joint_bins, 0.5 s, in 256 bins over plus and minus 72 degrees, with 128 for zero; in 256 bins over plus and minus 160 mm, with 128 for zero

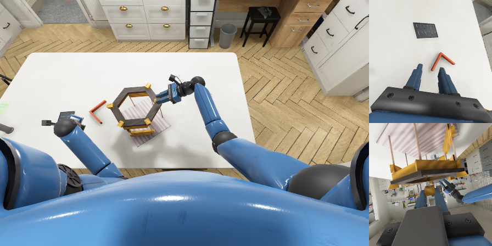R joints -17 27 66 64 -81 98, 554 139 242, -9 90 -42, -99 -10 0, 23. L joints 45 0 110 0 -70 -150, 427 562 198, 45 45 -77, 88 -34 32, 40. Torso joints 756. Base. Head 0 64. Camera 92 0 901, 44 0 -90, 0 -100 0

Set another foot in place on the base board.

133 135 96 155 129 98 0 128 128 128 128 128 128 109 128 128 128 128 128 128
